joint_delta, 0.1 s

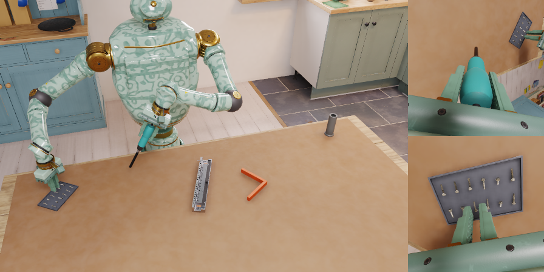R joints -1 62 -4 95 90 -97 -20, 355 -506 42, 0 0 -100, 83 -56 0, 12. L joints 67 10 -68 109 98 -100 99, 371 -104 237, 0 -50 -87, -35 -81 47, 37. Torso joints 343. Base. Camera 1577 -175 1108, -78 20 -60, 26 97 -1

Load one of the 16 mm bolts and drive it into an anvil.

R504488493490486508491500 L500501501501500500500490
